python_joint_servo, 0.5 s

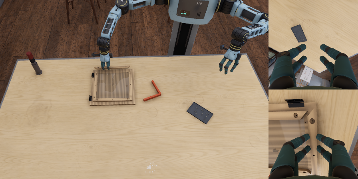R joints 82 66 -103 61 -82 66 -21, 505 -534 808, 8 1 -100, -97 -24 -8, 14, tips 19 -15 131, 19 15 130, -19 16 131, -19 -14 131. L joints 95 56 -82 101 82 -88 -1, 544 252 1019, 31 -1 -95, -67 71 -22, 36, tips 19 26 131, 19 -26 131, -19 -26 131, -19 27 131. Torso joints 663. Base. Camera 1499 -117 1995, -57 -12 -81, -21 98 1
right.servo_j([1.429, 1.160, -1.794, 1.066, -1.425, 1.148, -0.360])
right.gripper.move(0.014)
right.move_thumb(0.019, -0.015, 0.131)
right.move_index(0.019, 0.015, 0.130)
right.move_middle(-0.019, 0.016, 0.131)
right.move_ring(-0.019, -0.014, 0.131)
left.servo_j([1.652, 0.981, -1.431, 1.769, 1.435, -1.537, -0.009])
left.gripper.move(0.036)
left.move_thumb(0.019, 0.026, 0.131)
left.move_index(0.019, -0.026, 0.131)
left.move_middle(-0.019, -0.026, 0.131)
left.move_ring(-0.019, 0.027, 0.131)
torso.move(0.663)
base.move(0.000, 0.000, 0.000)

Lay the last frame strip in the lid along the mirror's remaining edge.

right.servo_j([1.415, 1.105, -1.792, 1.017, -1.418, 1.143, -0.338])
right.gripper.move(0.000)
right.move_thumb(0.019, 0.000, 0.126)
right.move_index(0.019, -0.013, 0.115)
right.move_middle(-0.019, -0.007, 0.120)
right.move_ring(-0.019, 0.013, 0.116)
left.servo_j([1.652, 0.981, -1.431, 1.768, 1.435, -1.537, -0.009])
